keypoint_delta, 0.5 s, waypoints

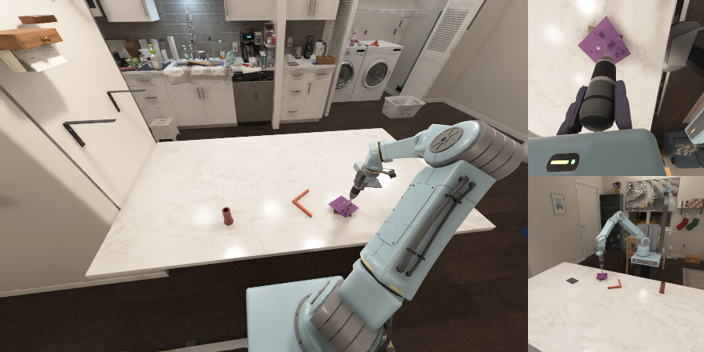R 433 592 531, 1 100 0, 15 -1 -99, 38. Base. Camera 1569, 0 70 71, 100 0 0

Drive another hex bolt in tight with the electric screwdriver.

R500497499501500492498501511
